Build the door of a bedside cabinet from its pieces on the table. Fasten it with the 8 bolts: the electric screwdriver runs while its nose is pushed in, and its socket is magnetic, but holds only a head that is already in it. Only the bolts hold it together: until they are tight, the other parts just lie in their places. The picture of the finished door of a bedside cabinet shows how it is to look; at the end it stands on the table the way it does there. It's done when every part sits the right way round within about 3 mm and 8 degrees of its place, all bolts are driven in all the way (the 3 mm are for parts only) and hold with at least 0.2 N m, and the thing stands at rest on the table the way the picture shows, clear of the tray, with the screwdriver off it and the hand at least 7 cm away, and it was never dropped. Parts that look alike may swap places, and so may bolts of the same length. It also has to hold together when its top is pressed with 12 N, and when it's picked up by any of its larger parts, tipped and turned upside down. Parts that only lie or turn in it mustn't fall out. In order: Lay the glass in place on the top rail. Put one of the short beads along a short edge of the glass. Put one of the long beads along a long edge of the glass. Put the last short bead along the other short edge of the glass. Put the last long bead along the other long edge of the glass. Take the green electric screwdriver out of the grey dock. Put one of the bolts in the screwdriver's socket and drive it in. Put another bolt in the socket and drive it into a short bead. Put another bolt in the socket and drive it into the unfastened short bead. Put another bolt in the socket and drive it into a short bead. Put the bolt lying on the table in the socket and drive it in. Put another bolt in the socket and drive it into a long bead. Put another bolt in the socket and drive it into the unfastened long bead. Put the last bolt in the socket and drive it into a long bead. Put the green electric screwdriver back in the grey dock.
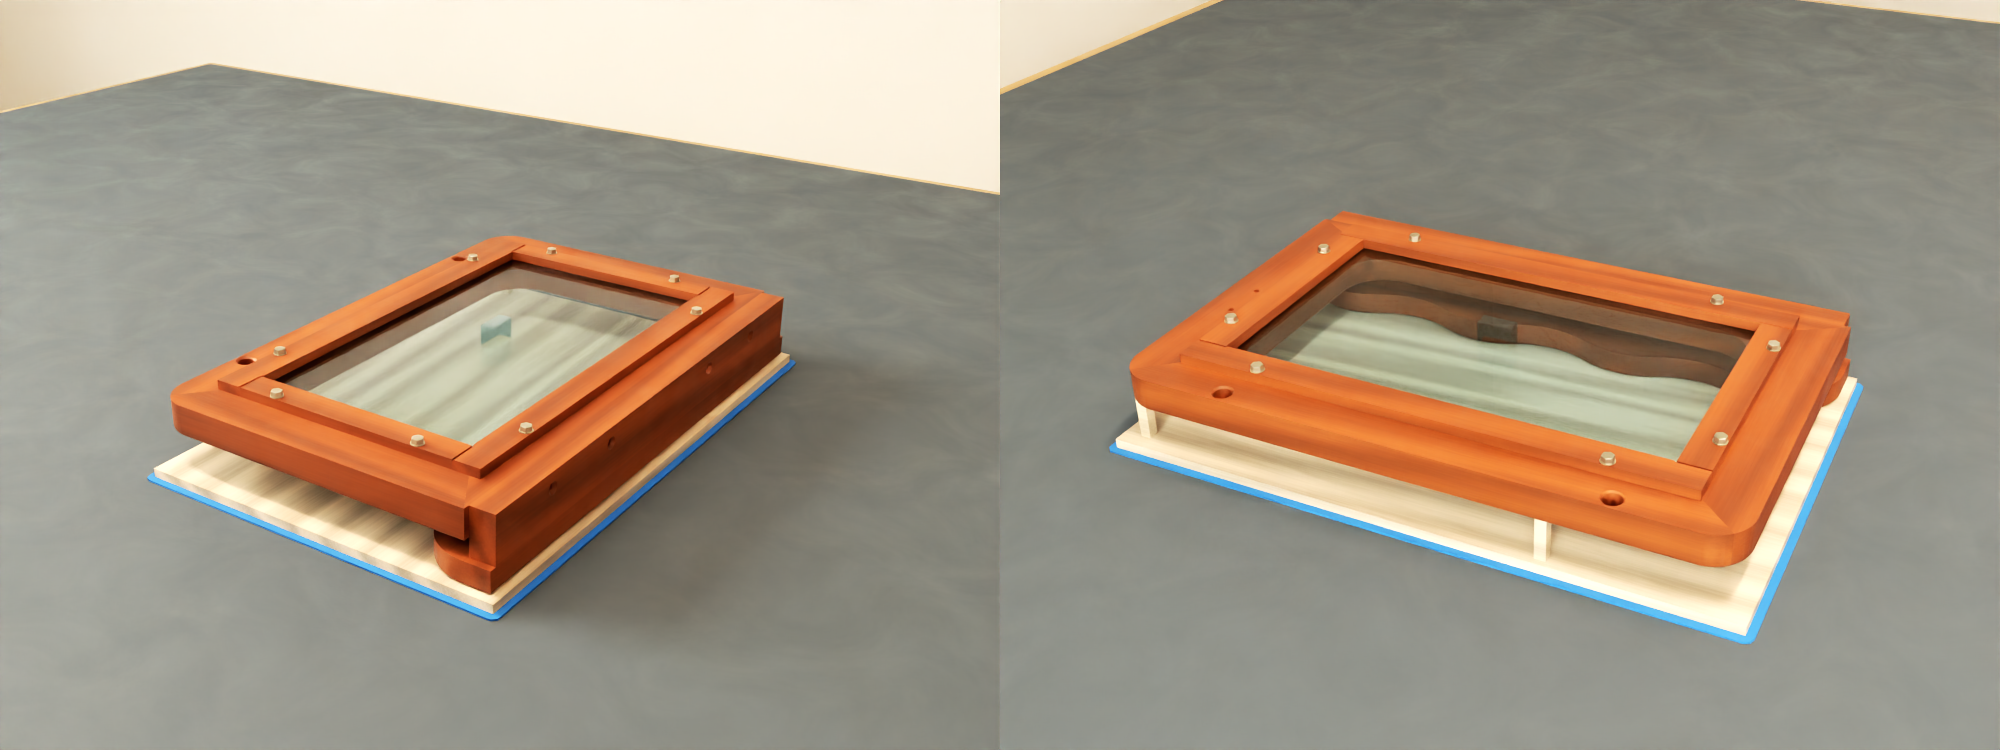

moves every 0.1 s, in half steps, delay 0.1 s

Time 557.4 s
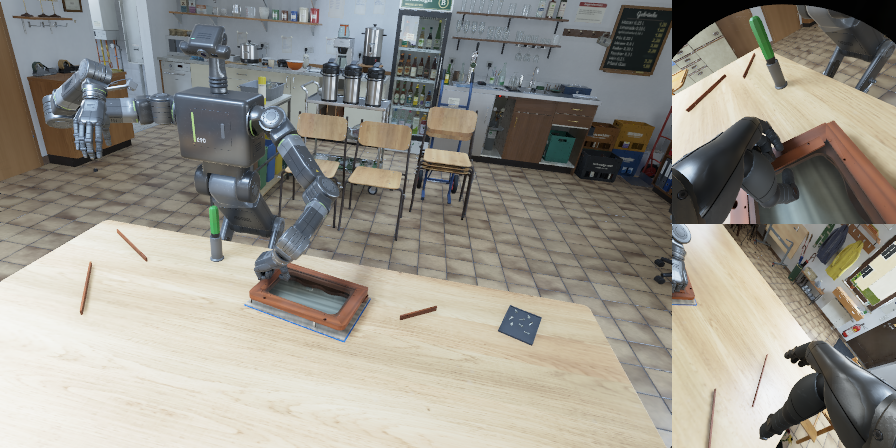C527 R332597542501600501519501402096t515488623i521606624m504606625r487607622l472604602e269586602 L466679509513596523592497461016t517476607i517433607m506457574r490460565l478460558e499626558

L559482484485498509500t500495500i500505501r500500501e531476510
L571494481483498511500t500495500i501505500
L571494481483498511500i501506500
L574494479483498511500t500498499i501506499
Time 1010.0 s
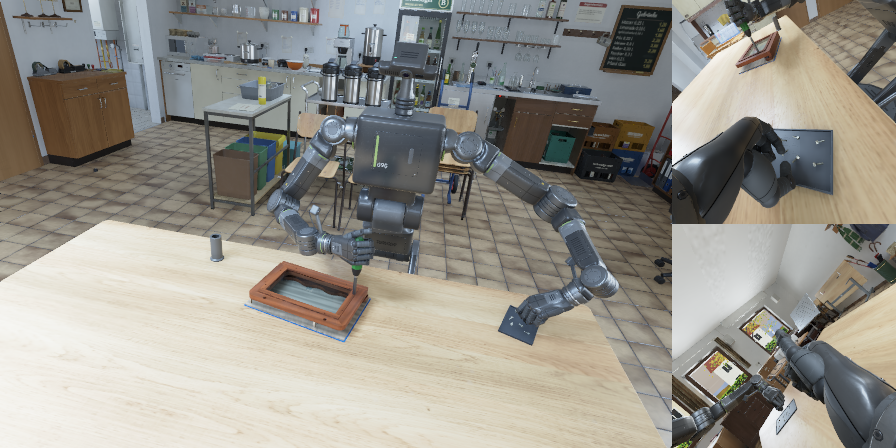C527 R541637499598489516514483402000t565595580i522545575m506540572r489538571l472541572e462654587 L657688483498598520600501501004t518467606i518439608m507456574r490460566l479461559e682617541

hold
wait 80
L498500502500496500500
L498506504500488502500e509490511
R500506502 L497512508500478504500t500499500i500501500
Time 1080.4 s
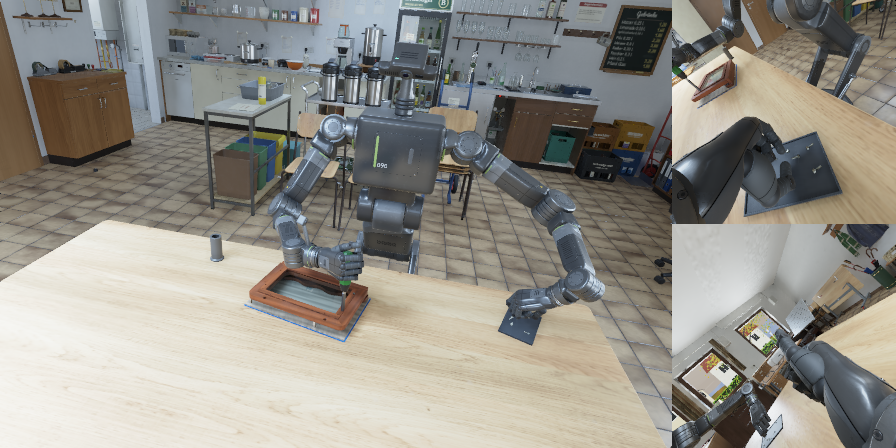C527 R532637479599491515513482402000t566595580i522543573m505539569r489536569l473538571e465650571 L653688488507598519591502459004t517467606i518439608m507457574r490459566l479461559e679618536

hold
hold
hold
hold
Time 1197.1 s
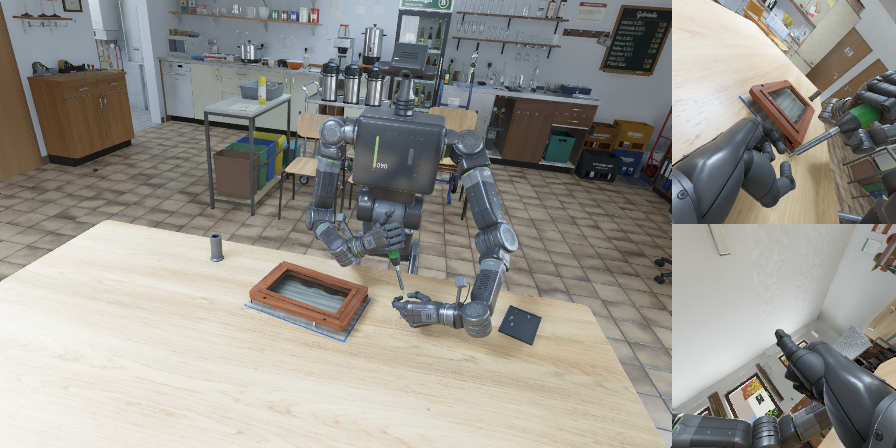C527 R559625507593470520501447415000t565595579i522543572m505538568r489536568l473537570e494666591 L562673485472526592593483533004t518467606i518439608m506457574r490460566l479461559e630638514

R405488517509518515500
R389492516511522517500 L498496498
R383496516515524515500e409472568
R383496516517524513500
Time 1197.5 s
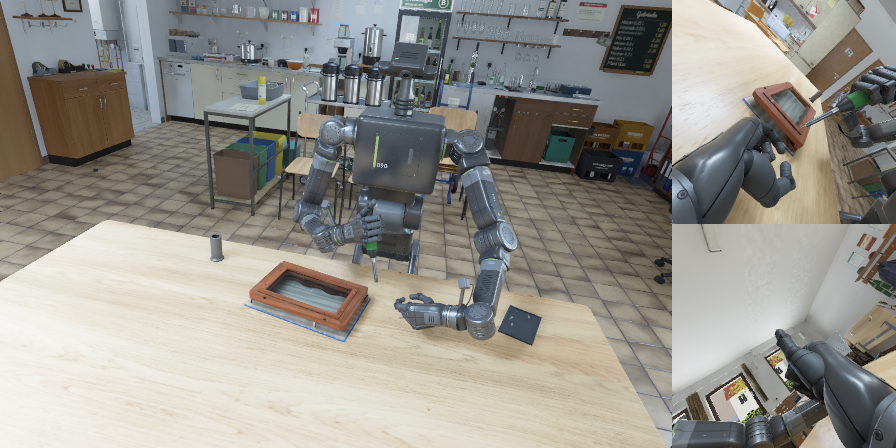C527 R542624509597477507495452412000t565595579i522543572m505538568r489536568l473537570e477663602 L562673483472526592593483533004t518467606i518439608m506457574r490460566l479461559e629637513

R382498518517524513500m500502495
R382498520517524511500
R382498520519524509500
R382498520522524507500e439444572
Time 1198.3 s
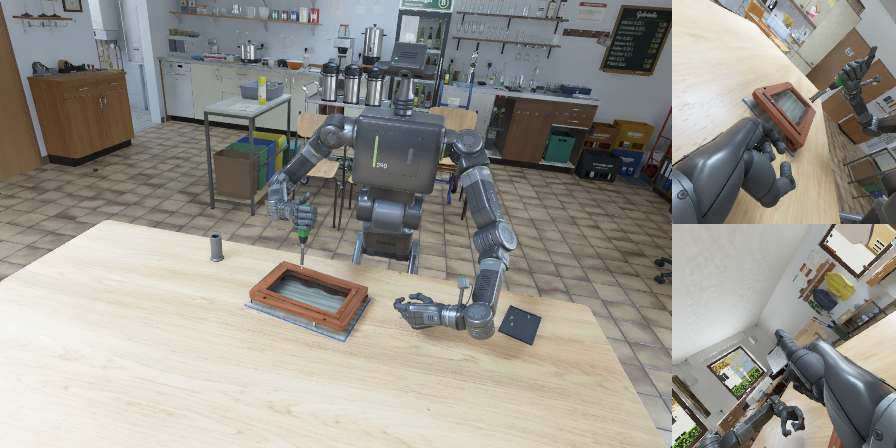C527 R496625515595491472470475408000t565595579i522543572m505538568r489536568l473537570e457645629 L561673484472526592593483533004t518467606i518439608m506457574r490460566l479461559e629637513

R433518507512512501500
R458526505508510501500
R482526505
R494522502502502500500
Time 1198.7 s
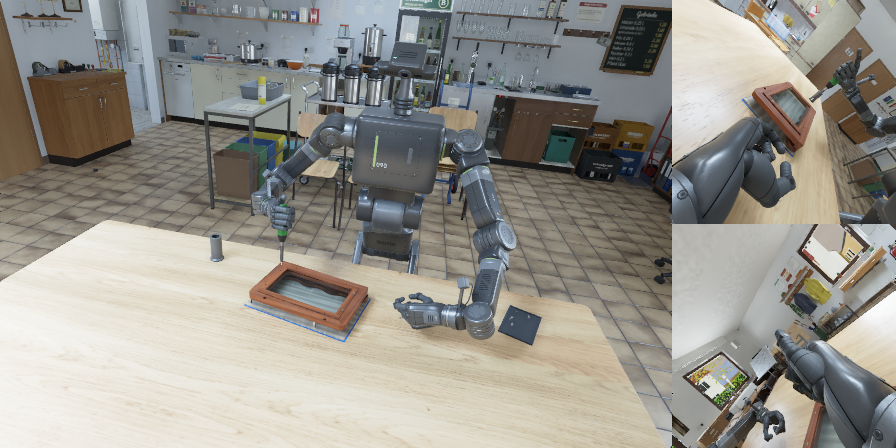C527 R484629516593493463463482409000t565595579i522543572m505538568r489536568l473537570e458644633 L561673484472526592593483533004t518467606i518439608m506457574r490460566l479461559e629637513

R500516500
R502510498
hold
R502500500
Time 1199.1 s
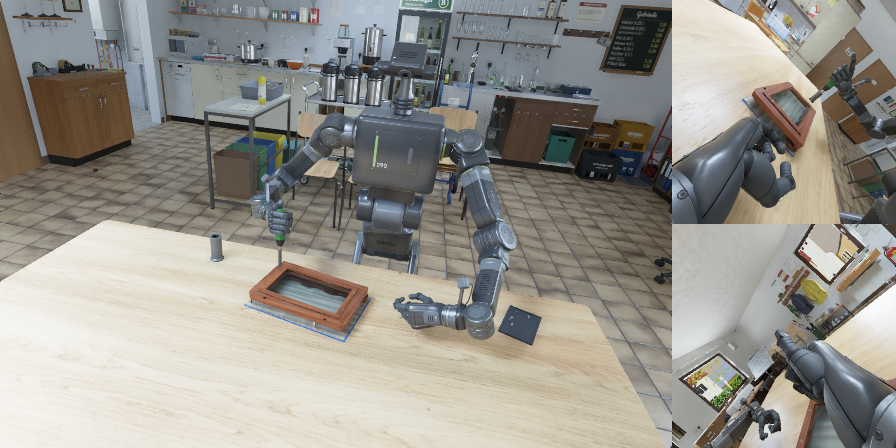C527 R483632516593492463462483409000t565595579i522543572m505538568r489536568l473537570e459645632 L561673484472526592593483533004t518467606i518439608m506457574r490460566l479461559e629637513

hold
hold
hold
hold
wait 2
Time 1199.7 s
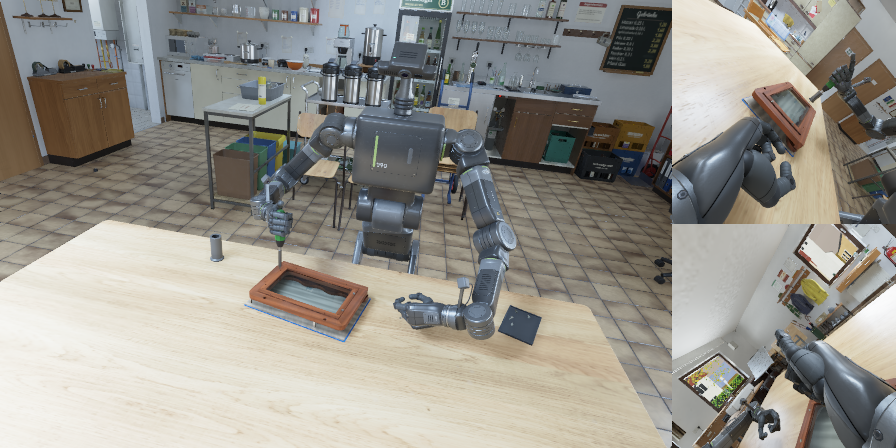C527 R483633516593492463462482409000t565595579i522543572m505538568r489536568l473537570e459645632 L561673484472526592593483533004t518467606i518439608m506457574r490460566l479461559e629637513

hold
hold
hold
hold
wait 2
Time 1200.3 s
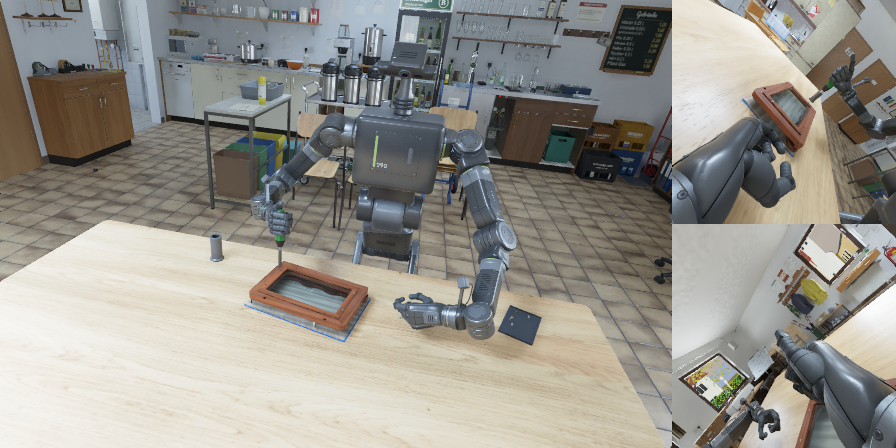C527 R483633516593492463462483409000t565595579i522543572m505538568r489536568l473537570e459645632 L561673484472526592593483533004t518467606i518439608m506457574r490460566l479461559e629637513

hold
hold
hold
hold
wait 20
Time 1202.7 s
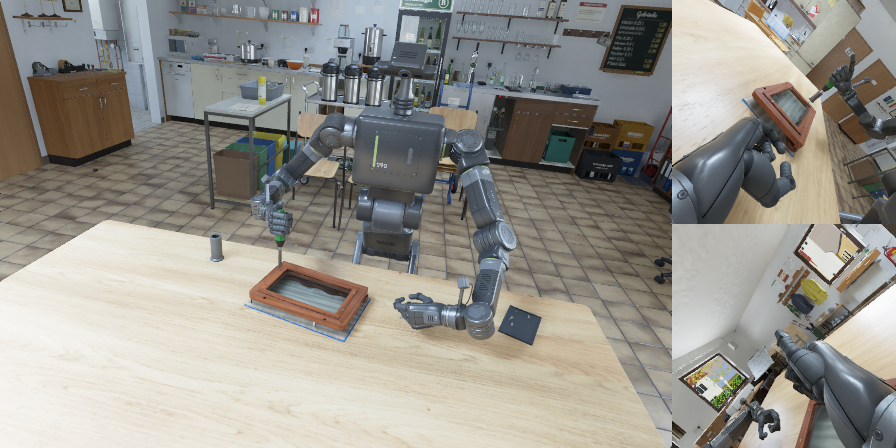C527 R483633516593492463462482409000t565595579i522543572m505538568r489536568l473537570e459645632 L561673484472526592593483533004t518467606i518439608m506457574r490460566l479461559e629637513

hold
hold
hold
hold
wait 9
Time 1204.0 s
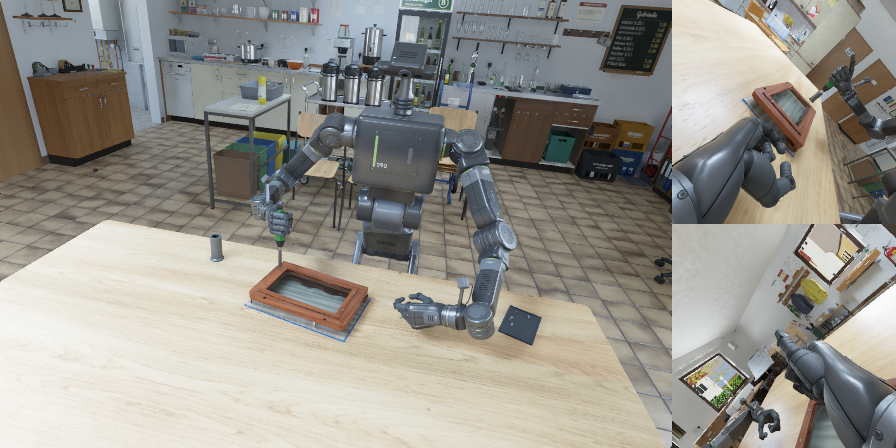C527 R483633516593492463462482409000t565595579i522543572m505538568r489536568l473537570e459645632 L561673484472526592593483533004t518467606i518439608m506457574r490460566l479461559e629637513

hold
hold
hold
hold
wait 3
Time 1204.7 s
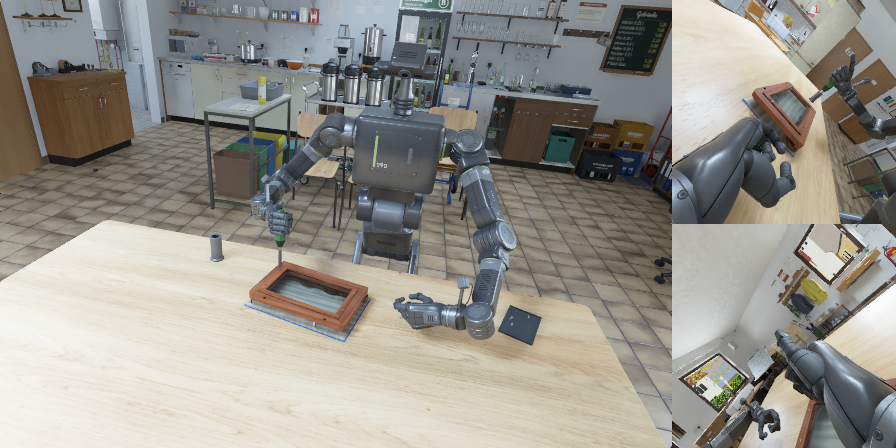C527 R483633516593492463462482409000t565595579i522543572m505538568r489536568l473537570e459645632 L561673484472526592593483533004t518467606i518439608m506457574r490460566l479461559e629637513

hold
hold
hold
hold
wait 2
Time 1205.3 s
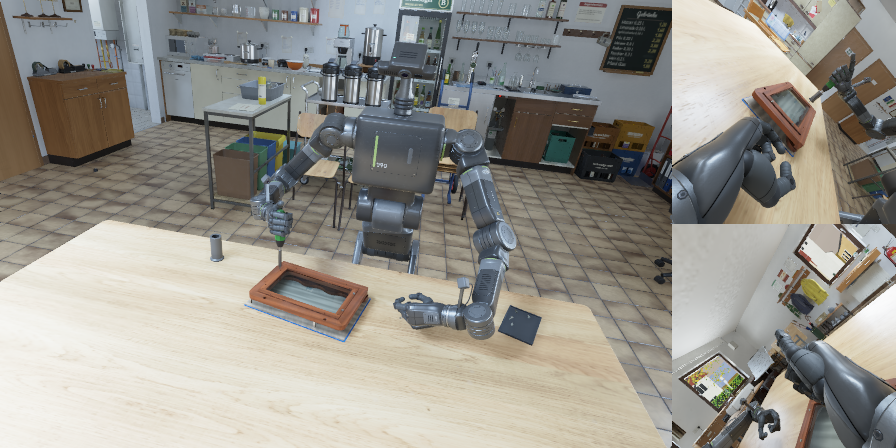C527 R483633516593492463462482409000t565595579i522543572m505538568r489536568l473537570e459645632 L561673484472526592593483533004t518467606i518439608m506457574r490460566l479461559e629637513

hold
hold
hold
hold
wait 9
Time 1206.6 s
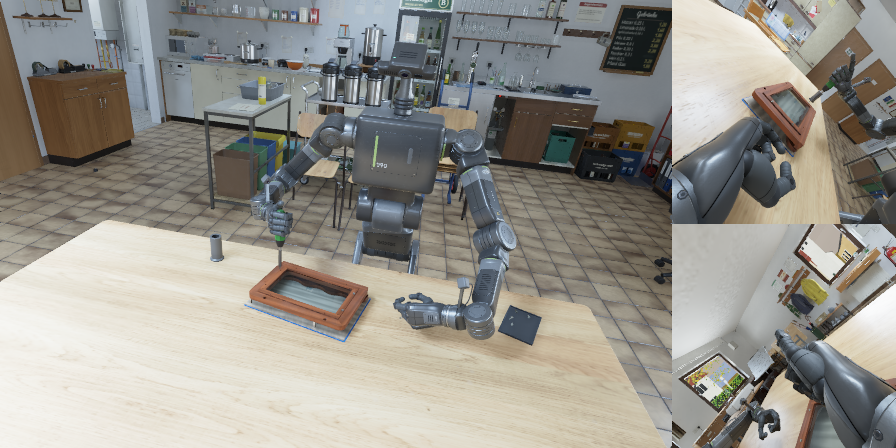C527 R483633516593492463462482409000t565595579i522543572m505538568r489536568l473537570e459645632 L561673484472526592593483533004t518467606i518439608m506457574r490460566l479461559e629637513

hold
hold
hold
hold
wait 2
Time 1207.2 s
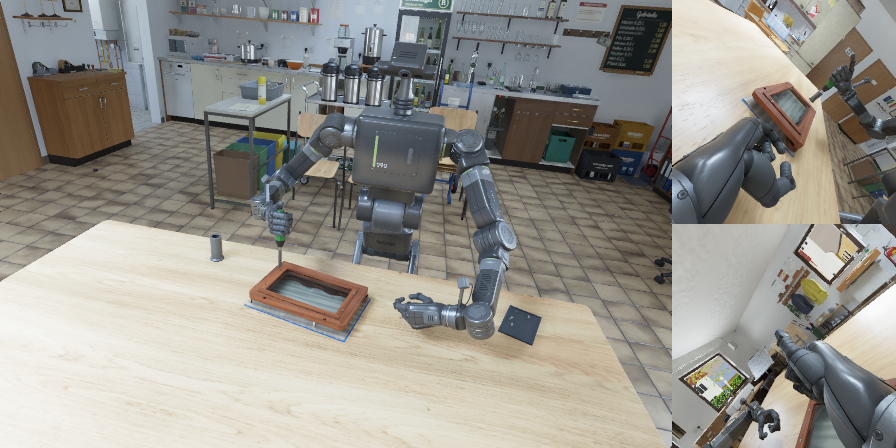C527 R483633516593492463462482409000t565595579i522543572m505538568r489536568l473537570e459645632 L561673484472526592593483533004t518467606i518439608m506457574r490460566l479461559e629637513

hold
hold
hold
hold
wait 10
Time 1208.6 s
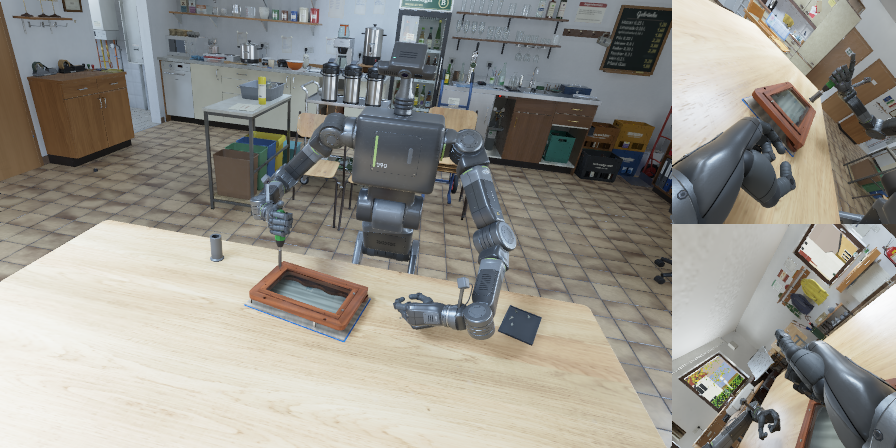C527 R483633516593492463462482409000t565595579i522543572m505538568r489536568l473537570e459645632 L561673484472526592593483533004t518467606i518439608m506457574r490460566l479461559e629637513

hold
hold
hold
hold
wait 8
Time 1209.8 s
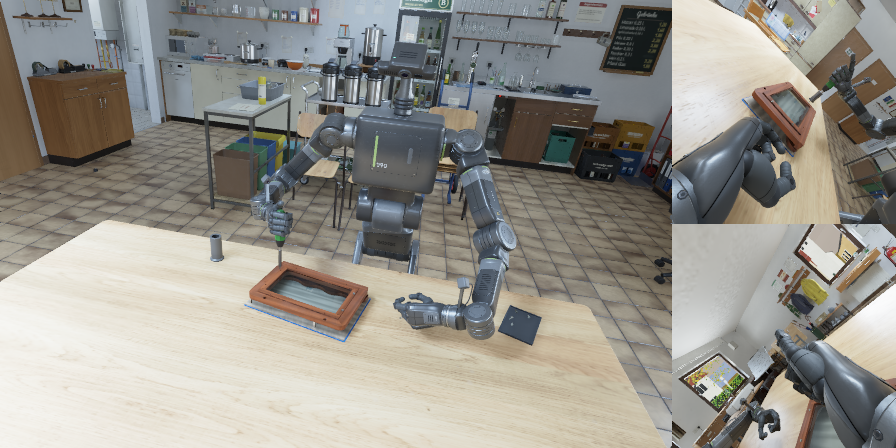C527 R483633516593492463462482409000t565595579i522543572m505538568r489536568l473537570e459645632 L561673484472526592593483533004t518467606i518439608m506457574r490460566l479461559e629637513

hold
hold
hold
hold
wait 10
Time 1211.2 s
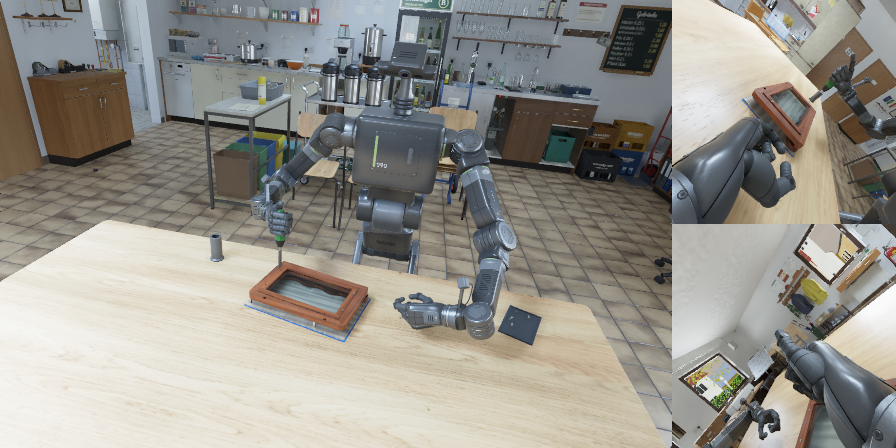C527 R483633516593492463462483409000t565595579i522543572m505538568r489536568l473537570e459645632 L561673484472526592593483533004t518467606i518439608m506457574r490460566l479461559e629637513

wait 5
L506500500498500500500
R504500500 L524500500492500497500
R506502502 L544500501484498495500
R506504502 L568500501476494492500e585492522
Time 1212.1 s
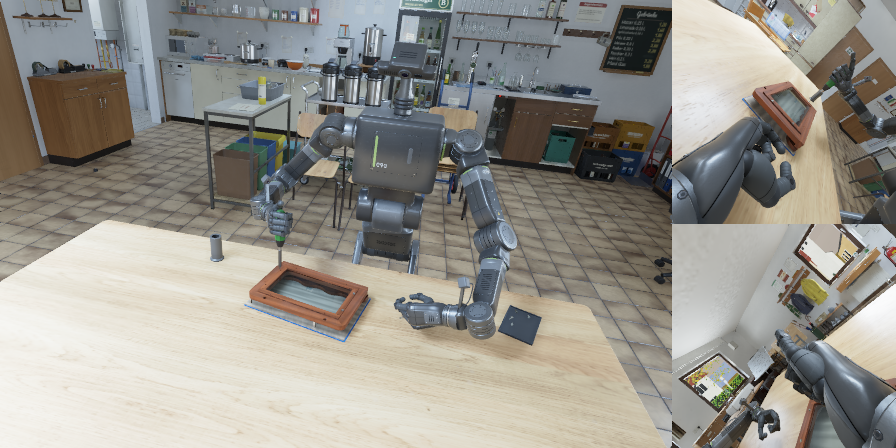C527 R483633516593492463462483409000t565595579i522543572m505538568r489536568l473537570e459645632 L564673484472529592593483534004t518467606i518439608m506457574r490460566l479461559e633637514

R504502500 L586500500470492492500
R502502500 L598502499465492490500
R502502500500500500500 L600504497463492489500
R500506500 L602506497463490487500
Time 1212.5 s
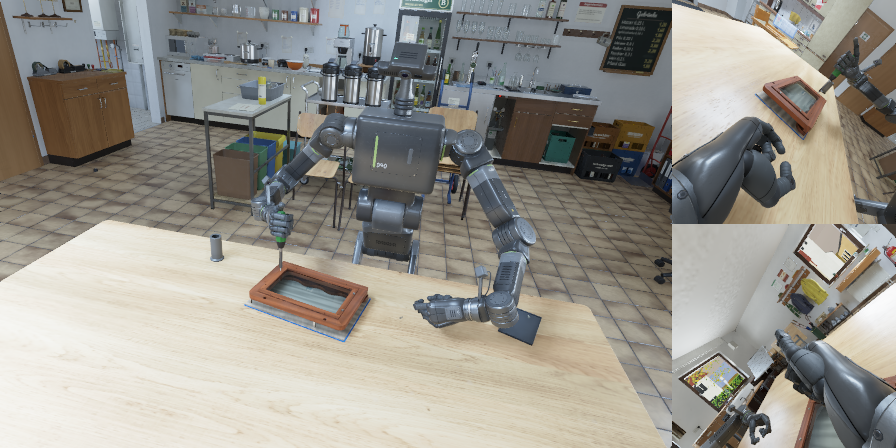C527 R484634516593492463462483409000t565595579i522543572m505538568r489536568l473537570e460646632 L582675483470552580589485543004t518467606i518439608m506457574r490460566l479461559e652634520

R500506500 L602506497465490486500
R500504498500500498500 L600506499465492486500
R502502498 L598508501465492486500e579458550
R504500498r499502495 L598508503465492486500
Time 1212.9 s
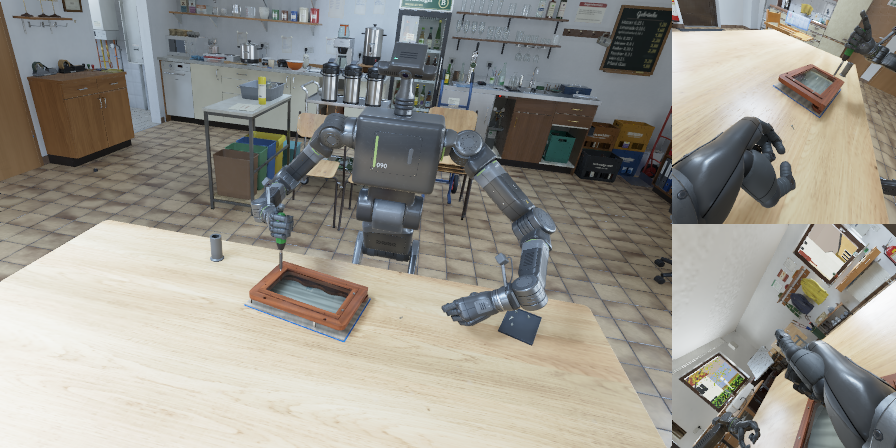C527 R484635516593491463462483409000t565595579i522543572m505538568r489536568l473537570e461647632 L599677482471569566586488550004t518467606i518439608m506457574r490460566l479461559e668628530

R506500498 L598506503465492486500
R504498500 L598506503465492486500
R500498502 L598506503467492484500
R498498502 L598506503467490484500
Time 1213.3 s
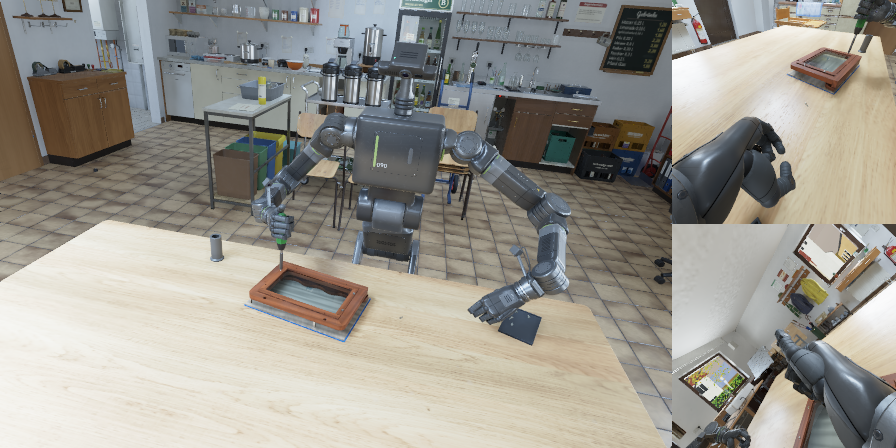C527 R484635516593492463462483409000t565595579i522543572m505538568r488535568l473537570e461647632 L618679481475585546582493557004t518467606i518439608m506457574r490460566l479461559e681618541

R496500500 L596508503467490484500
R496500498 L592510502467492484500
R496500496 L582512500469492482500
R498500494m500502495 L568518499475494484500
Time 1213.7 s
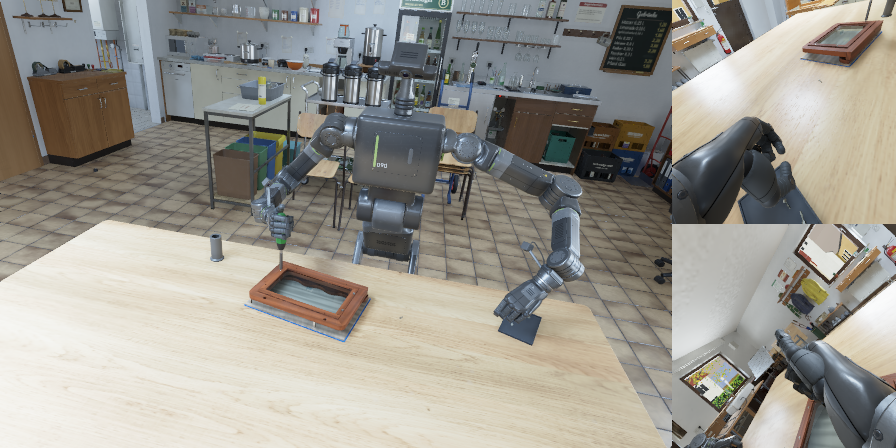C527 R484635516593492463462483409000t565595579i522543572m505538568r488535568l473537570e461647632 L639682481484596522577498564004t518467606i518439608m506457574r490460566l479461559e690605550

L552524500481496489500i500501500
R502500496 L532530500488498493500t500497499i500503499m500500499r500500499l500500499
R504500498 L516526501t500495498i500505498m500500497r500500497l501500497
R502500500 L502516500t500499500i500501500m500500501r500500501l501500500
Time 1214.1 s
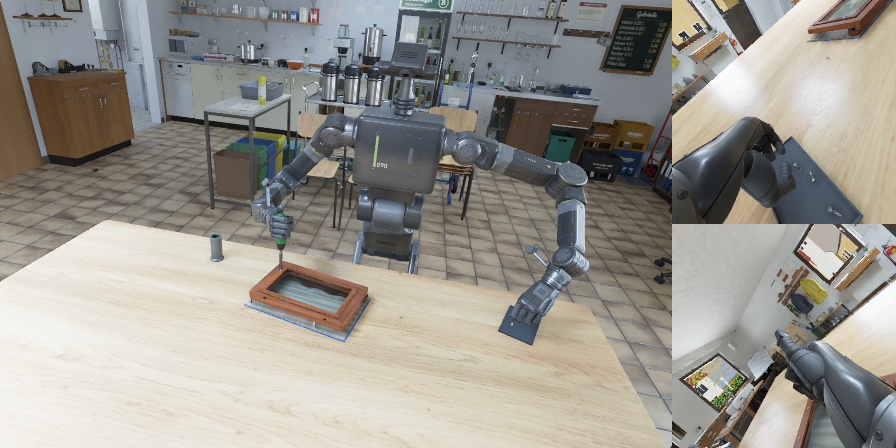C527 R484635516593492463462483409000t565595579i522543572m505538568r488535567l473537570e461647632 L646687480489599513576500566002t518466606i518441608m506457573r490460565l479461559e691602552

R498498500 Li500499501r500500501l500500501
hold
Li500499500
hold
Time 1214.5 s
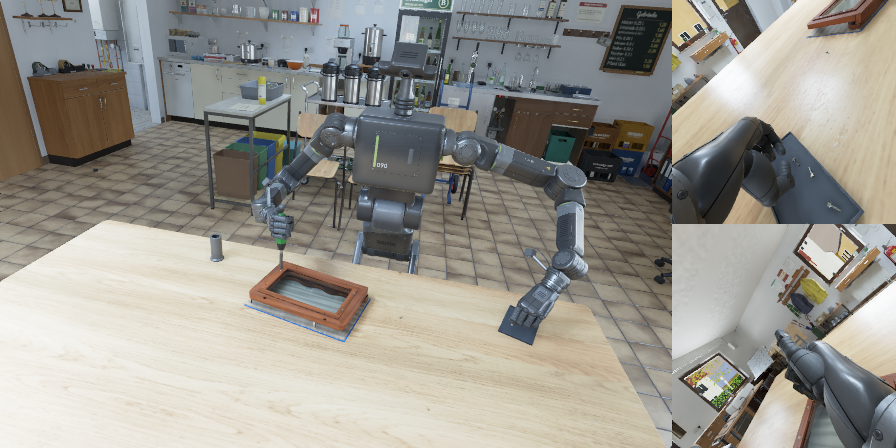C527 R484635516593492463462483409000t565595579i522543572m505538568r488535567l473537570e461647632 L646688481489599513576500566002t518465606i518441608m506457574r490460566l479461559e691603552

hold
hold
hold
hold
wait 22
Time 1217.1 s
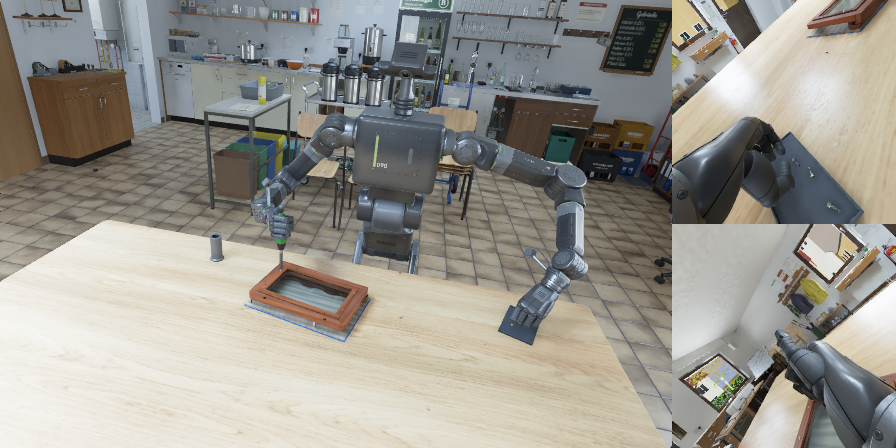C527 R484635516593492463462483409000t565595579i522543572m505538568r488535567l473537570e461647632 L646688481489599513576500566002t518465606i518440608m506457575r490460566l479461559e691603552

hold
hold
hold
hold
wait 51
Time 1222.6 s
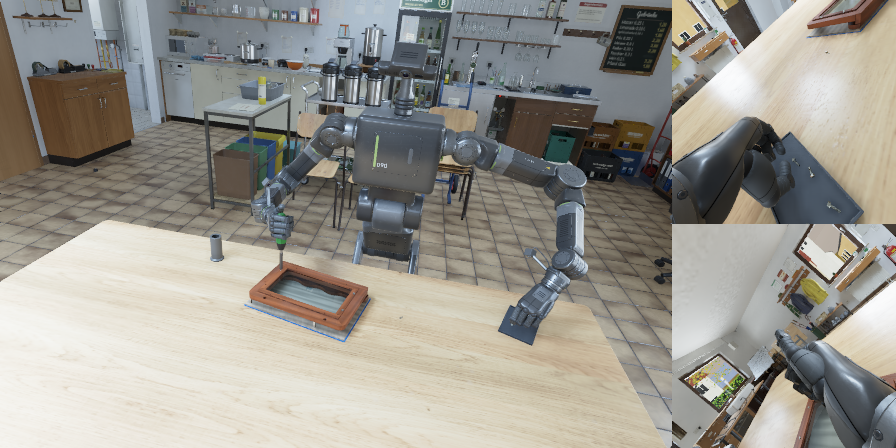C527 R484635516593492463462483409000t565595579i522543572m505538568r488535567l473537570e461647632 L646688481489599513576500566002t518465606i518440608m506457575r490460566l479461559e691603552

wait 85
Rr500502495
hold
hold
hold
hold
hold
hold
hold
hold
hold
hold
hold
hold
hold
hold
hold
hold
hold
hold
hold
hold
hold
hold
hold
hold
hold
hold
hold
hold
hold
hold
hold
hold
hold
hold
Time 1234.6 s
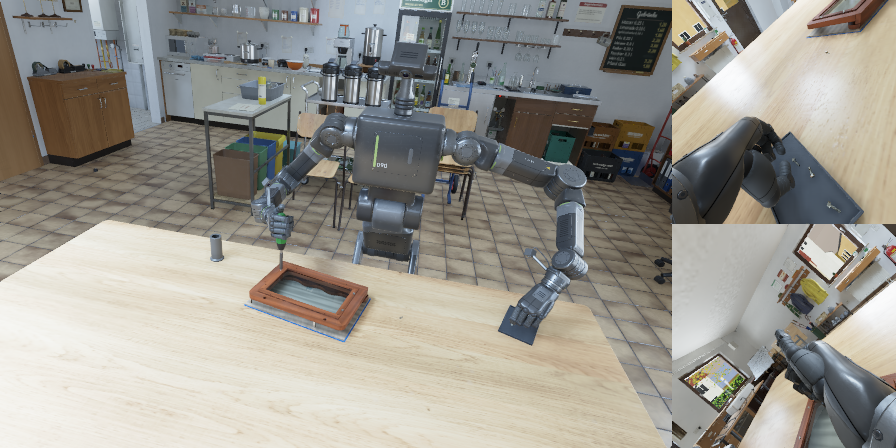C527 R484635516593492463462483409000t565595579i522543572m505538568r489535567l473537570e461647632 L646688481489599513576500566002t518465606i518440608m506457575r490460566l479461559e691603552

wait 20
L498502502t500497500i500503500
R498502498 L489508509500498500500t500498499i500502499m500500499
R498506498 L483514515t500496498i500504498m500500497r500500498l500500498
R498508498 L483520515t501495497i501505497r500500497l501500497e500500500
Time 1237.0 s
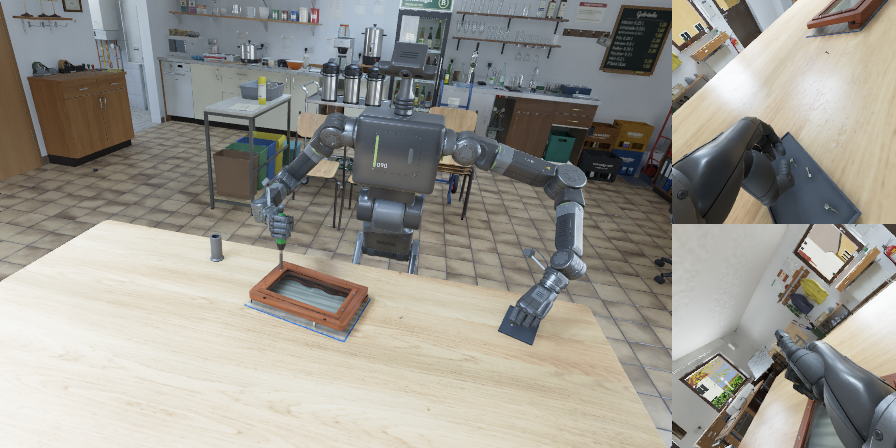C527 R484635516593492463462483409000t565595579i522543572m505538568r489535567l473537570e461647632 L645689482489599513575500566000t518463605i519442607m506457573r490460565l479461559e691602552

R500510498 L487522507m500500497
R500510498 L492518501m500500497r500500497l501499497
R498512496 L496514500t500498500i500502500m500500497r500500497
R498510496500500496500 Lt500498500i500502500m500500497l500500498
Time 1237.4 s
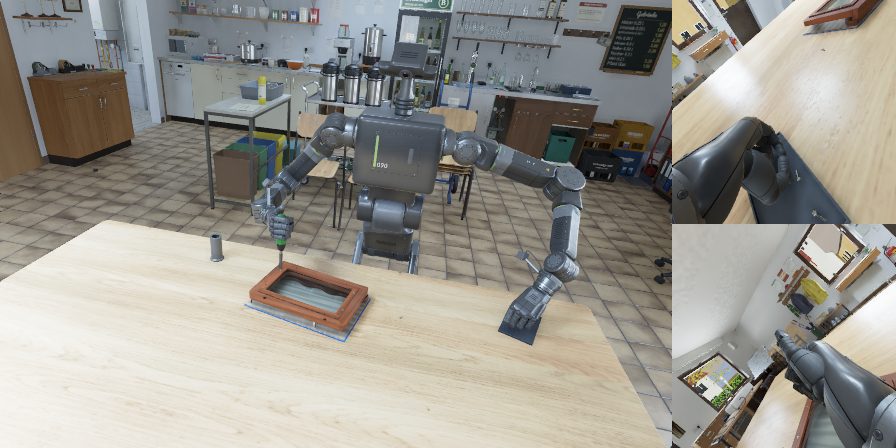C527 R484636516593493463462482409000t565595579i522543572m505538568r489535567l473537570e461647632 L644693484489599513575500566000t518459604i519446606m506457569r490460561l479460555e691604552

L500504498t500497500i500503500m500500497r500500497l500500498
R498508498 L503500492m500500497l500500498
L505498486t500496499i501503499m500500497r500499497l500499498
R498510498 L507496482i501504498m500500497l500499498
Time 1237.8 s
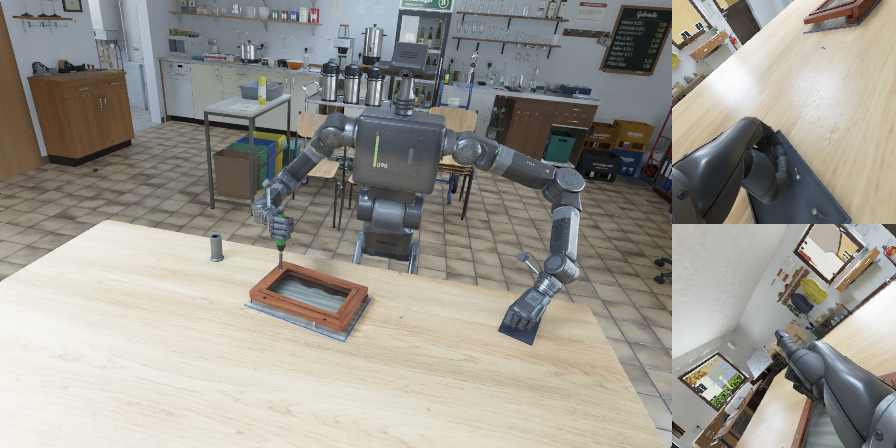C527 R484636516593493463462483409000t565595579i522543572m505538568r489535567l473537570e461647631 L644694483489599513575500566000t518459605i519447607m506457566r491460558l479460553e690606552

L511498483m500499498
L511500485t500496498m500499498r499499499l500499499
R498508500 L511500483m500499499r499499499
L509500483m500499499r499499499
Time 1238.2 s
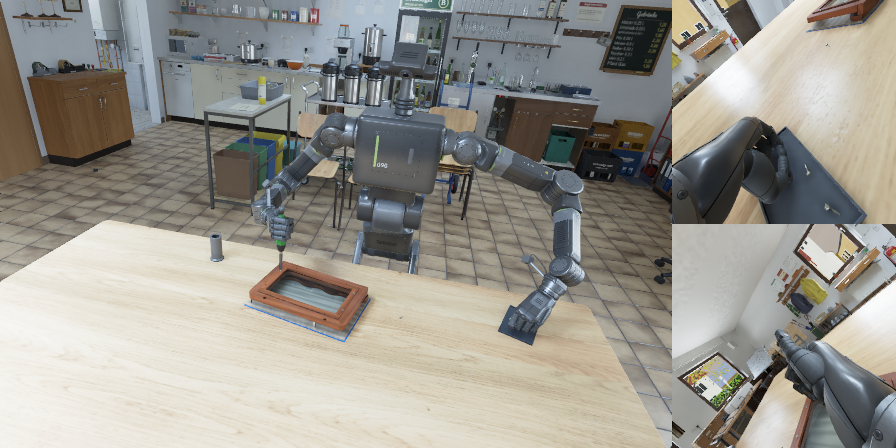C527 R484637516593493463462483409000t565595579i522543572m505537568r489535567l473537570e461647631 L647694480489599513575500566000t518458605i520447607m506456563r490459557l479459551e689608551

R498510500 L511500483r500499499
L511498485r500498499
L513498485
L511498487500500500500
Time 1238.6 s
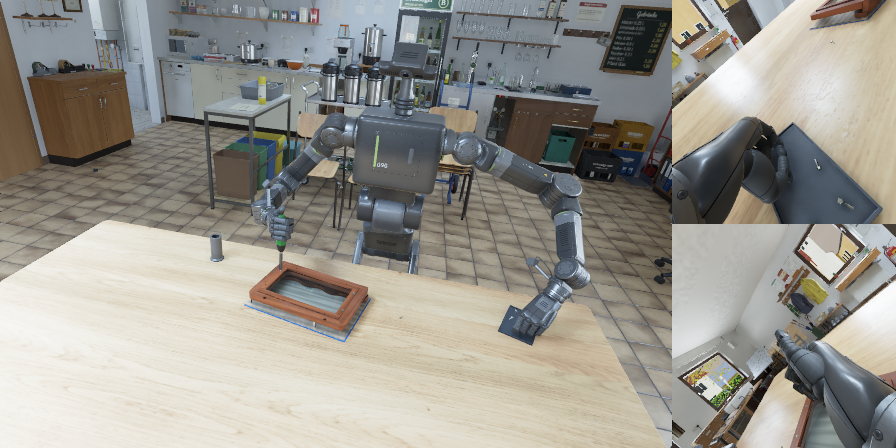C527 R484637516593493463463482409000t565595579i522543572m505537568r489535567l473537570e461647632 L649694477489599513575500566000t518458605i520447607m506455563r490457556l478458551e688610550

R496510498 L509498487t500498499i500503499
L503496492t500496498i500504498
L498492496
L498484500t500499499i500501499m500500502r500501502l500500501
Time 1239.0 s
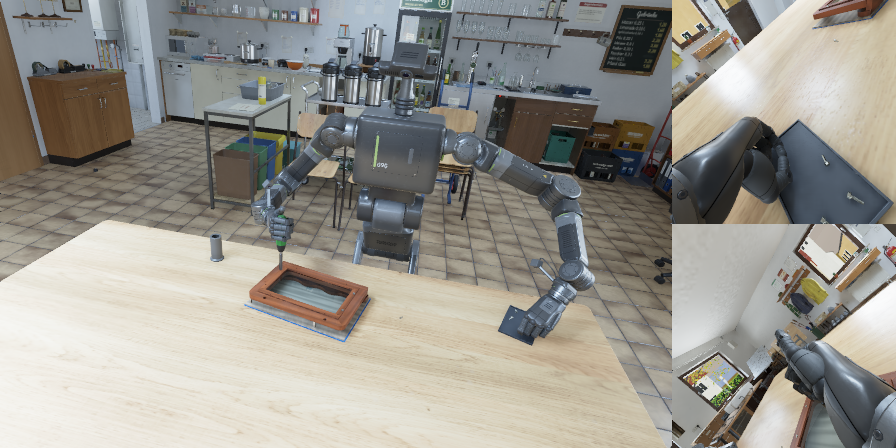C527 R484637516593493463463482409000t565595579i522543572m505537568r489535567l473537570e461648631 L650693475489599513575500566000t518458605i519447607m506455563r490457556l478458551e688611550

R496510500 L500478498t500503501i500498500m500501507r500502506l500501503
L508476497502500502500t500508502i499493501m500503508r500501506l501502507
R498512498 L517478493502500506500t500508502i499493501m500501508r500501504l500502504
L519482491502500506500m500500505r500500502
